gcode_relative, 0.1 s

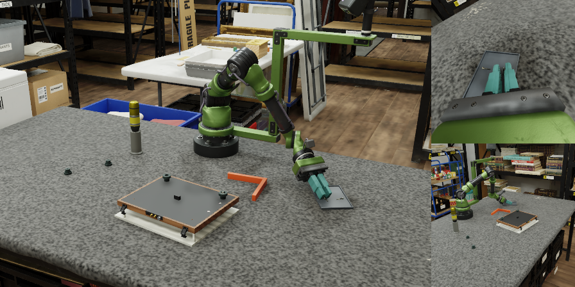R 212 471 21, 56 67 -49, 77 -64 0, 12. Camera 1615 794 731, -84 -41 -36, -44 90 1

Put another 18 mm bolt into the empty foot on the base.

G91 G1 X0.0 Y0.0 Z0.0 A0.0 B0.0 C0.0 S0.4
